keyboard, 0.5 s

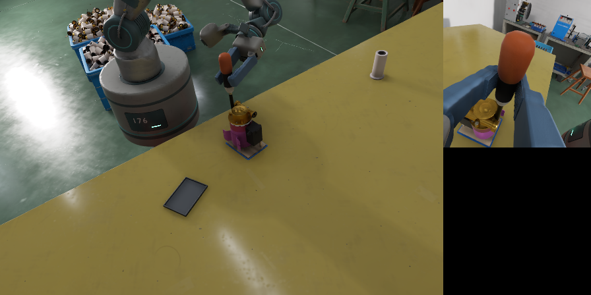R -72 551 820, -57 33 -75, -79 4 61, 28. Base. Camera 781, -9 71 70, 99 13 0

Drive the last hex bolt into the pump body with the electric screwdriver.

> a1 r29 w1 x28
